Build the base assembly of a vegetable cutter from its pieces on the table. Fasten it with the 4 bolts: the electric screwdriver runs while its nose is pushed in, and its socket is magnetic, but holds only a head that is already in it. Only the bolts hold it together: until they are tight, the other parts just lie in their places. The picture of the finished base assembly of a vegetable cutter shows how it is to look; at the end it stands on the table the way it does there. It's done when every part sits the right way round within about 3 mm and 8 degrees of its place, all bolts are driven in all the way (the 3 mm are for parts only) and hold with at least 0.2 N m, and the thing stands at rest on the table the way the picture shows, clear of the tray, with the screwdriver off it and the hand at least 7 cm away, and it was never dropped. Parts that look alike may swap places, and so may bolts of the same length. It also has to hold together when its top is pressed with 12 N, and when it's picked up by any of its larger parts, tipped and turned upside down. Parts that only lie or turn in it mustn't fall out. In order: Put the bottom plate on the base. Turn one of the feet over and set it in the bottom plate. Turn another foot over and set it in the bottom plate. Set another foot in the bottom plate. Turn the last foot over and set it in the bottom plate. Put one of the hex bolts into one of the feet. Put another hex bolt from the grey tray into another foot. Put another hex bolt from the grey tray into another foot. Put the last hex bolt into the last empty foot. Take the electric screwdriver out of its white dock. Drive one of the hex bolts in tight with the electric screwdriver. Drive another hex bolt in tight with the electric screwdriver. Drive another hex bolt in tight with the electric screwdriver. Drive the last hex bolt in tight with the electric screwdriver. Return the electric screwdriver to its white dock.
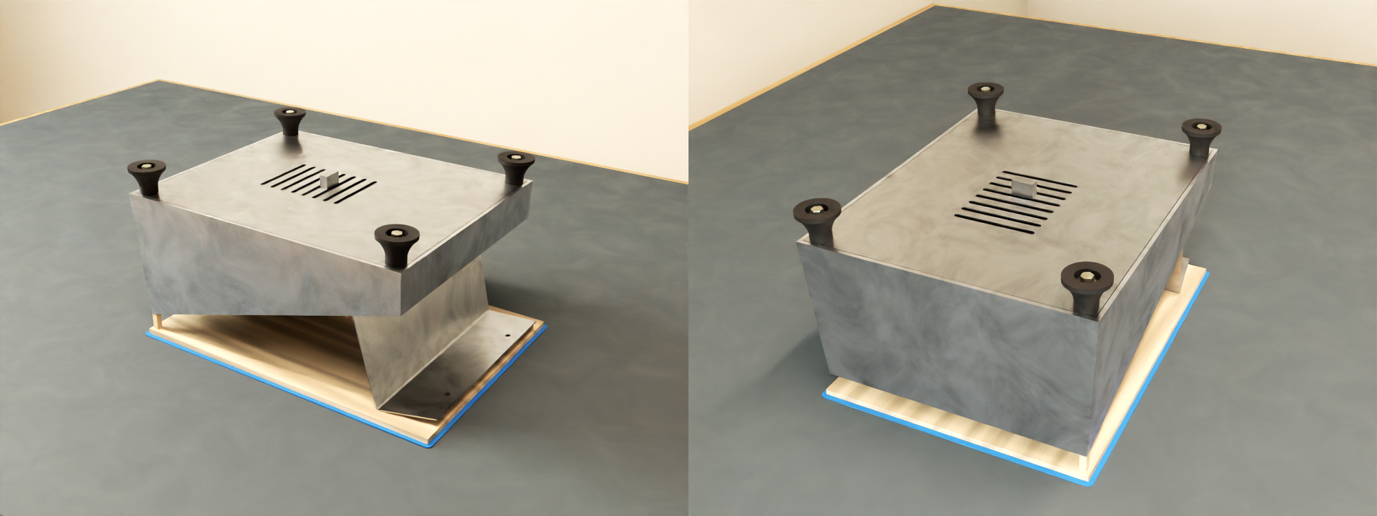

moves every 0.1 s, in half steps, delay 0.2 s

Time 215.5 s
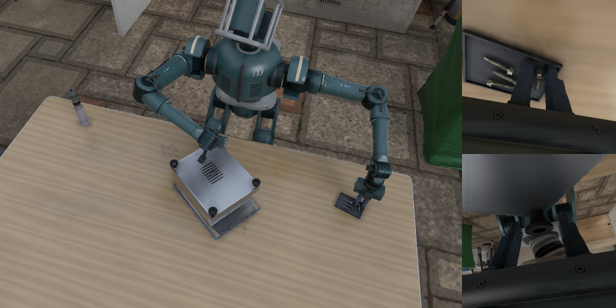C554 R501793482513577562403498522045e435735490 L656831432493598484593500464016e660751511

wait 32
L499498498
R500488500 L499484498
R500476500 L499464498
R498464501 L490438498499496503500
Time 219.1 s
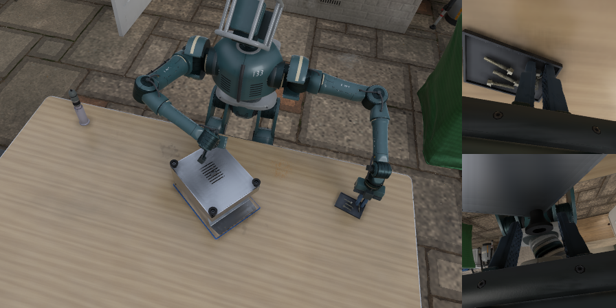C554 R501793482513577562403498522045e435735491 L656831432493599484593500464010e660751511

R492460501 L477420497500492506500
R477462501494500500500 L457412490504486514500
R457472501486502502500 L440416486507478521500
R437482500475504502500 L421424481507472527500
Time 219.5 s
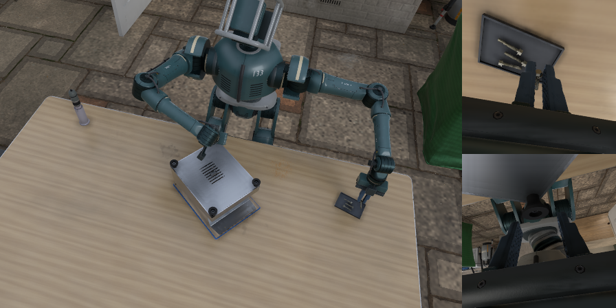C554 R500785482513578561403499522045e433731493 L653817431491598483595503468010e660750514

R423490502468504500500 L410434481510468530500
R419496503466504501500 L405444479512468530500
R416500502464504502500 L402450478513468531500
R418502501464504502500 L399456477515468531500
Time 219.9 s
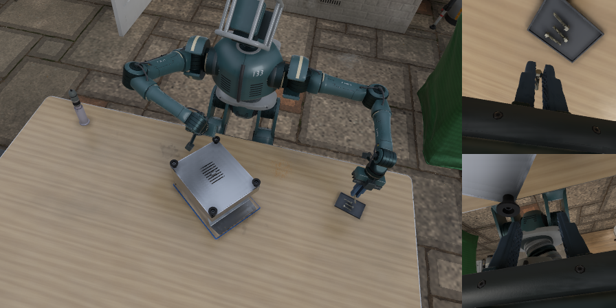C554 R486782483514588545403502525045e418727506 L636801427475596486597524489010e659749509

R417502504466504501500 L399458477517470530500
R416504502466506501500 L398462478517470530500
R416506500467506503500 L396466480518470527500
R415504499467504503500 L395470481520472528500e479490459
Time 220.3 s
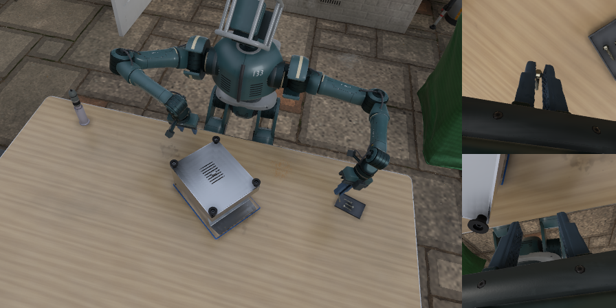C554 R471783483514596523404508527045e408728520 L617793423460591489590542511010e656748502

R412504497465504504500 L394472479522474528500
R412504497464504502500 L396474478522474528500
R414504501466504501500 L394478479525474529500
R416502500466506501500 L393480477525474529500e468494455
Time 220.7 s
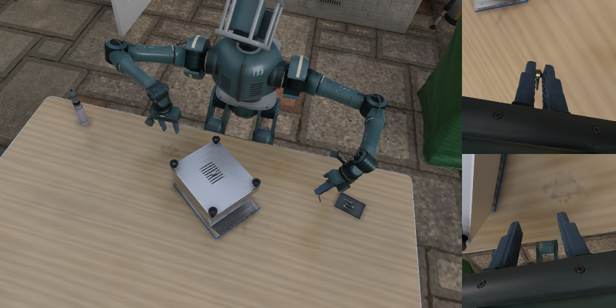C554 R451784483513599494405514528045e397737547 L593785418442581492573556539010e651746491

R419502499467506503500 L395482477526476526500
R425500501473504503500 L392480475528478525500
R436498503483502501500 L391478478529478527500
R453500502492502501500 L392480480530480526500
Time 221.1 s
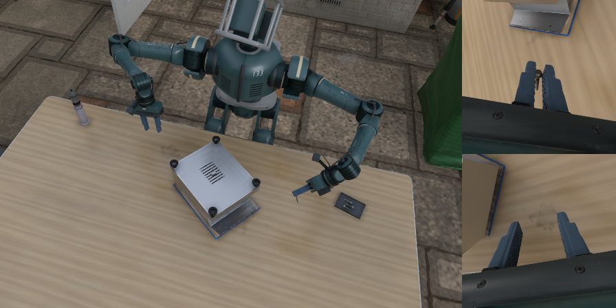C554 R433784483511595469406520527045e396747568 L570781413429570495553559562010e643746481

R470500500496500502500 L395482481532482526500
R485500500 L393486477532482526500
L395490477532482526500
L395490477534484525500
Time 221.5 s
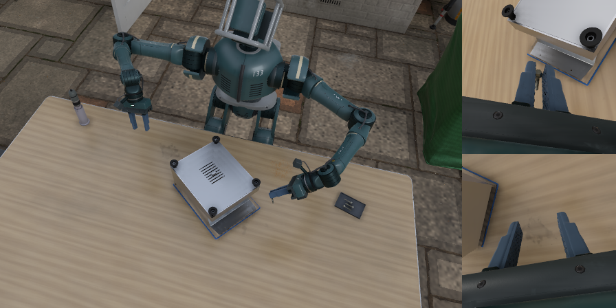C554 R424784483510593464406521526045e397750573 L547777409417556499532550581010e633747471

L395490477536486524500e430514457
Re499506498 L394492475536488524500
L396494474533490523500e417522463
Re499510498 L400502474529492518500
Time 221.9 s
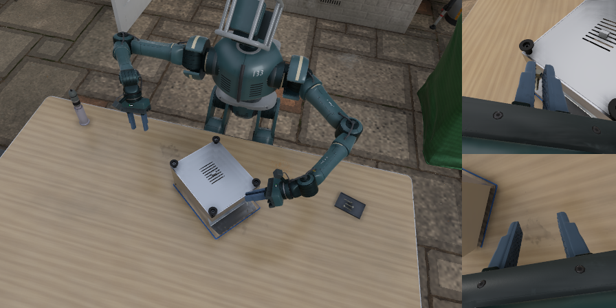C554 R424784483510593464406521526045e397749573 L527775405409542501517534593010e622750464

L411502479521494513500
L436516487512498508500
L461516490
L483524496
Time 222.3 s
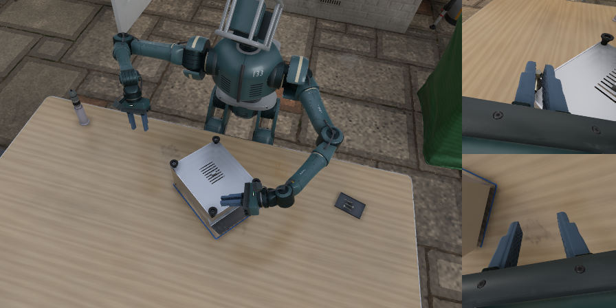C554 R424784483510593464406521526045e397750572 L506775400404529504508515599010e605755457

L494526500
L500518500500498500500
hold
hold
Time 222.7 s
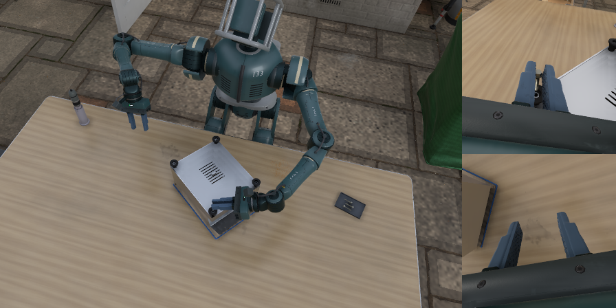C554 R424784483510593464406521526045e397750572 L500780398404527504508513599010e599759456

L500500500
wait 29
L500504500
L498508501
L498508501
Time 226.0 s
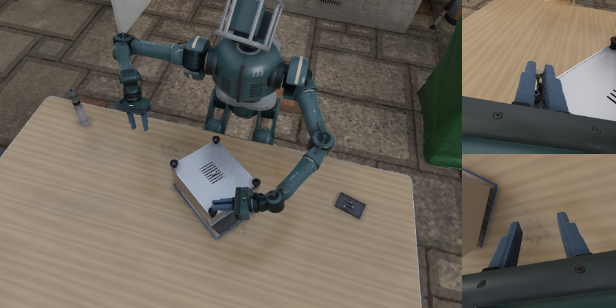C554 R424784483510593464406521526045e397750572 L501780398404527503507513599010e599759456

L500506500
L500506500
L500508500
L500508500
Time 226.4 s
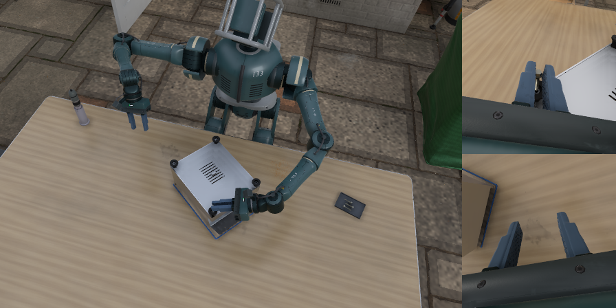C554 R424784483510593464406521526045e397750572 L500782398404527503507513599010e599760456

L500506500
L500506500
L500508500
L500510500
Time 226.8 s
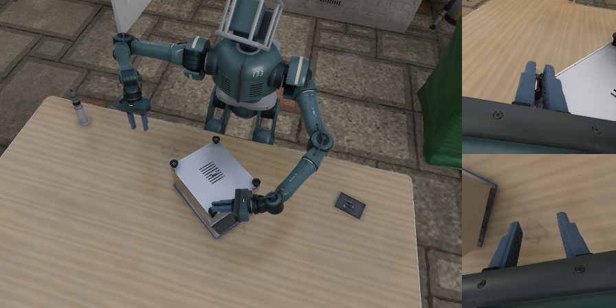C554 R424784483510593464406521526045e397750572 L500783398404527503507513599010e599761456

L500510500
L500510500
L500508500
L500508500
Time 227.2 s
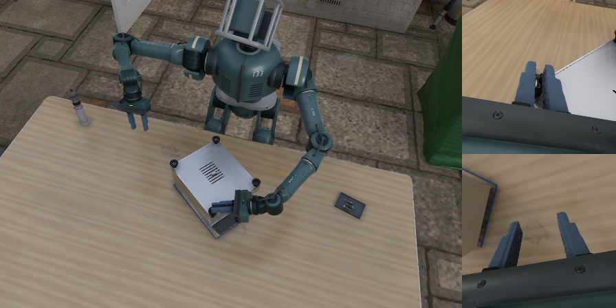C554 R424784483510593464406521526045e397750572 L500785398404527503507513599010e598762456

L500506500
hold
hold
hold
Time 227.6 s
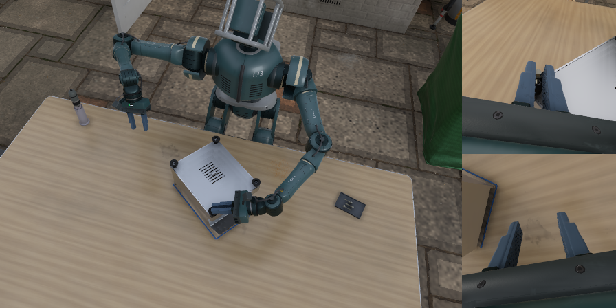C554 R424784483510593464406521526045e397750572 L500787398404527503507513599010e598763456

hold
Le498508501
hold
hold
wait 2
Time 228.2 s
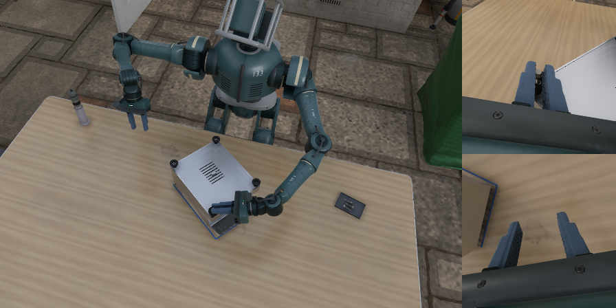C554 R424784483510593464406521526045e397750572 L500787398404527503507513599010e598764457

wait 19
L500502500
L500504500
L500504500
hold
hold
hold
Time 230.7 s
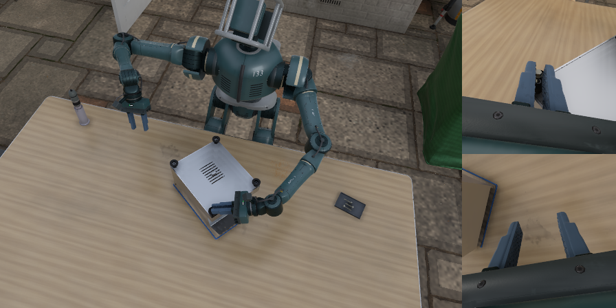C554 R424784483510593464406521526045e397750572 L500787398404527503507513599010e598764457

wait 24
L500500500500500500515
L500500500500500500512
hold
hold
hold
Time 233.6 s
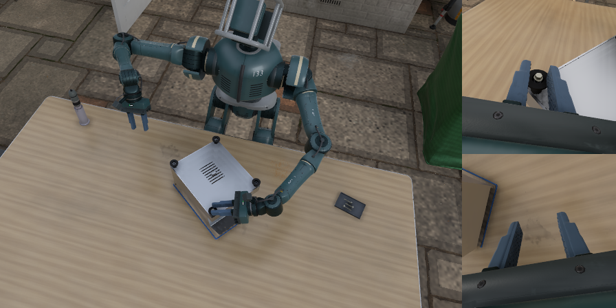C554 R424784483510593464406521526045e397750572 L500787398404527503507513599022e598764457

hold
hold
hold
hold
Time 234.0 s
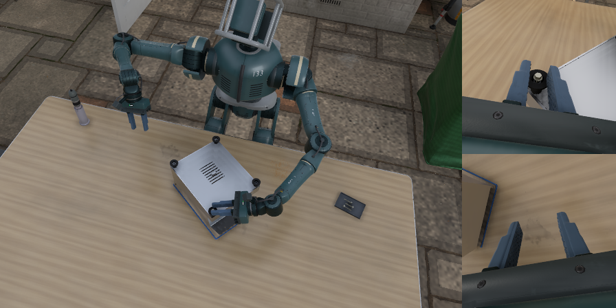C554 R424784483510593464406521526045e397750572 L500787398404527503507513599022e598764457

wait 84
L500498500
L500488500
L502476499500500500495
L515472505497502499500
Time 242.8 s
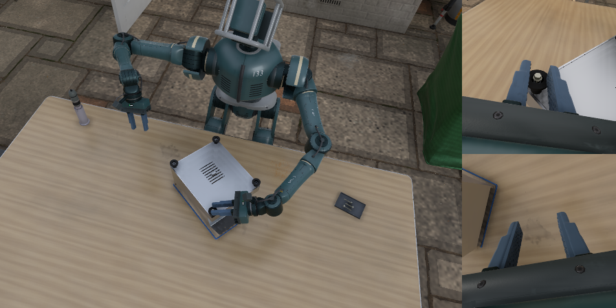C554 R424784483510593464406521526045e397750572 L500786398404527503507513599022e598763457

L534478510492504497500
L564488513480508493505
L587494516465512489500
L596498518451518486500
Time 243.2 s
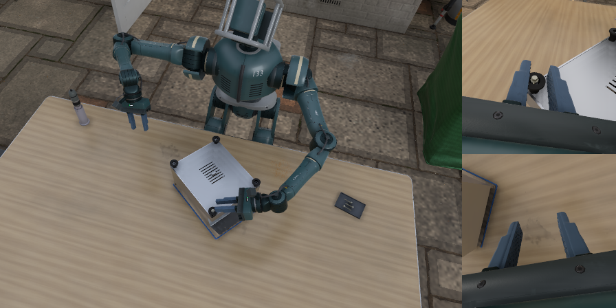C554 R424784483510593464406521526045e397750572 L508782400405530504510520597022e605760458

L597502520443524483500
L593506520442530481500
L594506517440532481500
L596506518440534481500
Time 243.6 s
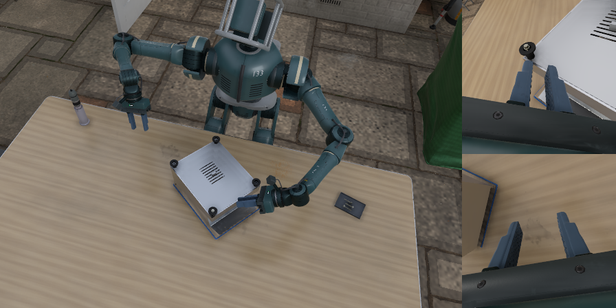C554 R424784483510593464406521526045e397750572 L525782404409541504526549583017e617758462

L597506520444536480500
L599508519447538481500
L599510519447540481500
L602514521447542481500
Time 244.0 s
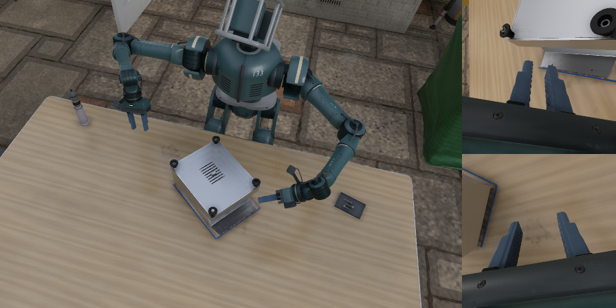C554 R424784483510593464406521526045e397750572 L546783407417556505551572547017e629755468

L602514521449544482500
L601518519452546483500
L601520519454548482500
L602520521456550482500
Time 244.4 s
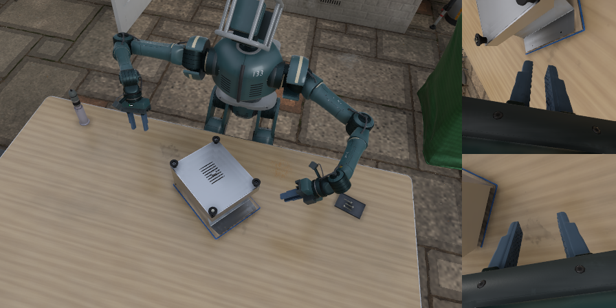C554 R424784483510593464406521526045e397750572 L570787412428569506569572493017e640753477

L600518521457552481500
L600520521460554482500
L596522518463556483500
L598522518463558483500
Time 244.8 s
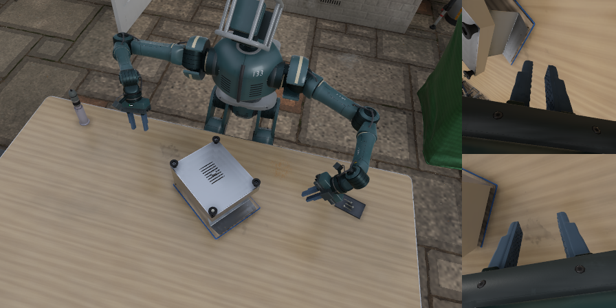C554 R424784483510593464406521526045e397750572 L592791417441580507566553447017e646753484

L597522520464558482500
L595524521469558483500
L596526518471560482500
L594530517473562483500
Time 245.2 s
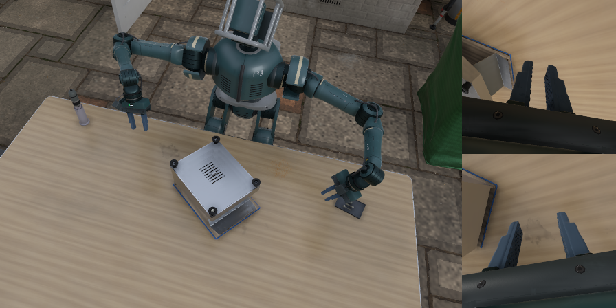C554 R424784483510593464406521526045e397750572 L613796421455589507541528413017e650752491

L594534517475564482500
L589542517477564481500
L587548516480564482500
L584560515482564484500
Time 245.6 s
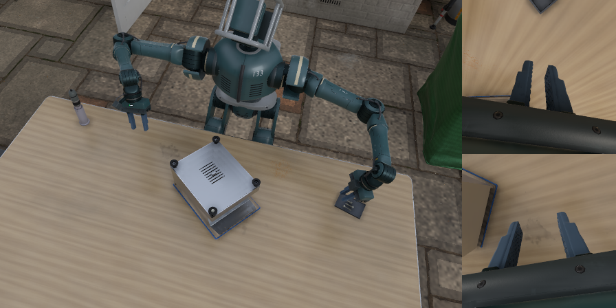C554 R424784483510593464406521526045e397750572 L632803424470595508500508400017e653752495

L580570515488558486500
L561574511491542489500
L536570509495524493500
L515558505498510496500
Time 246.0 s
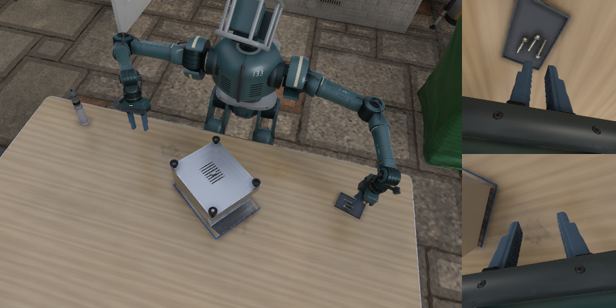C554 R424784483510593464406521526045e397750572 L648817427483598508461500408017e654754498

L504542500e498502494
L500520500
L500504500
hold
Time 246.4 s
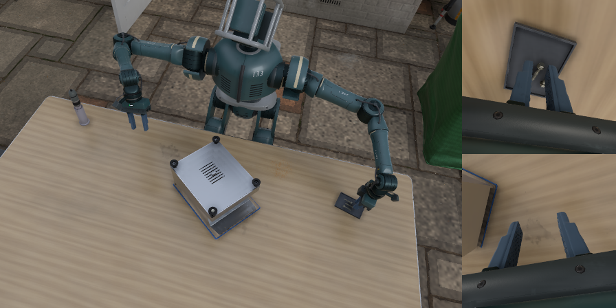C554 R424784483510593464406521526045e397750572 L650826428485599508457501410017e654755497

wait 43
L499502498
L498508496
L497514497
L497516499
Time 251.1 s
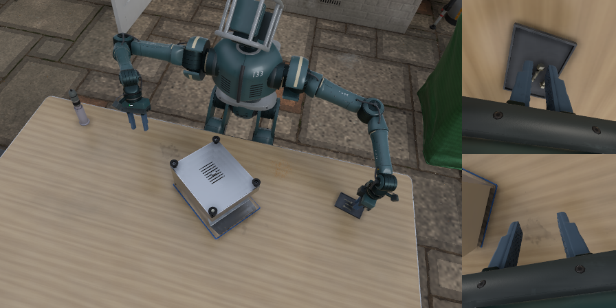C554 R424784483510593464406521526045e397751572 L650826428485599508457500410017e654755497

L500512500498498501500
L503508501
L506502504500500500500
L506500504
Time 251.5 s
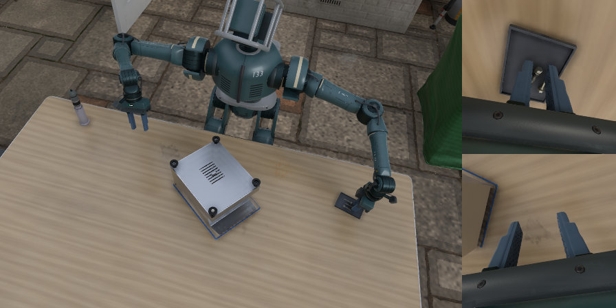C554 R424784483510593464406521526045e397751572 L650829428484598507457500409017e654756496

L506500504
L504502505
L502504506
L502506504
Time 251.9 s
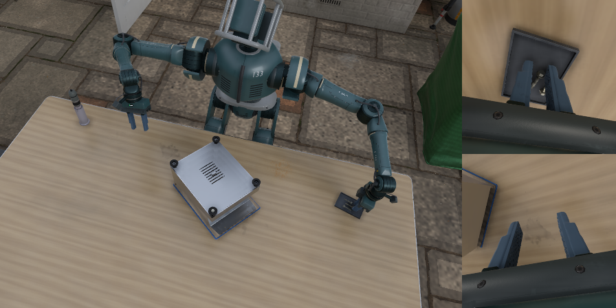C554 R424784483510593464406521526045e397751572 L651829428484598507457500410017e654756497

L500508500
hold
hold
hold
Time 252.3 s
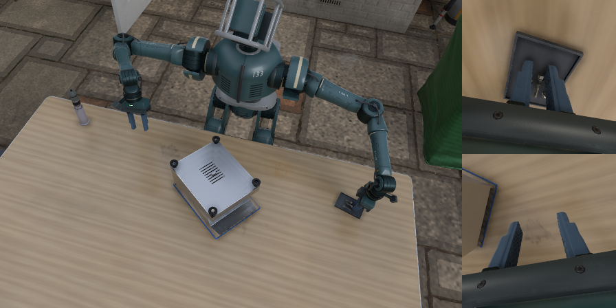C554 R424784483510593464406521526045e397751572 L651830429484598507457500410017e654756497

hold
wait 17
L497500503
L495500504500500500483
hold
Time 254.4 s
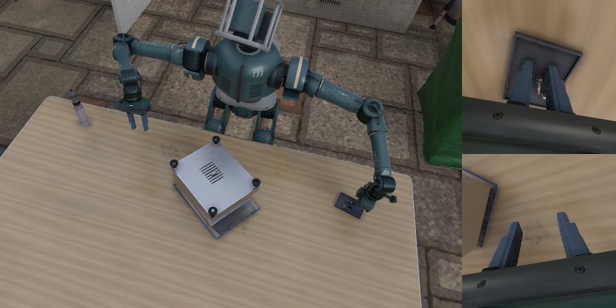C554 R424784483510593464406521526045e397751572 L651831429484598507457500410017e654756497

hold
hold
hold
hold
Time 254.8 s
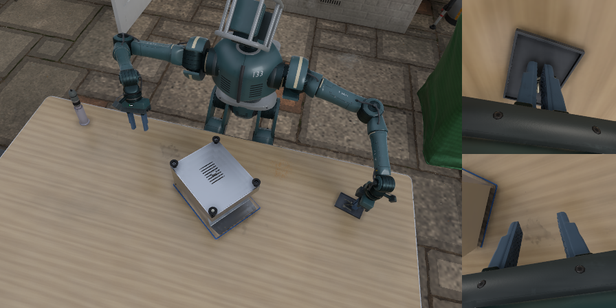C554 R424784483510593464406521526045e397751572 L651830429484598507457500410007e654756498

hold
hold
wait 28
L500494500
L498478501
